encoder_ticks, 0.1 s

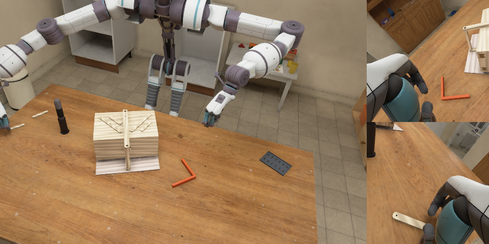R joints 76 55 -77 37 132 -63 -84, 729 -637 28, -5 8 -100, 68 73 2, 8, tips 24 38 133, 26 79 135, 9 54 93. L joints 53 91 -45 122 75 -45 17, 563 431 273, 0 0 -100, -94 34 0, 8, tips 24 -38 133, 26 -79 136, 9 -54 93. Torso joints 517. Base. Camera 1588 532 1150, -74 -17 -65, -29 95 8
2910,2670,1174,2470,3552,1333,1095,8,24,38,133,26,79,135,9,54,93,2648,3084,1532,3437,2906,1537,2240,8,24,-38,133,26,-79,136,9,-54,93,517,0,0,2048

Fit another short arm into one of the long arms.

2882,2696,1167,2523,3591,1374,1085,8,24,37,134,26,79,135,9,54,93,2648,3082,1531,3435,2904,1535,2240,8,24,-38,133,26,-79,136,9,-54,93,517,0,0,2048
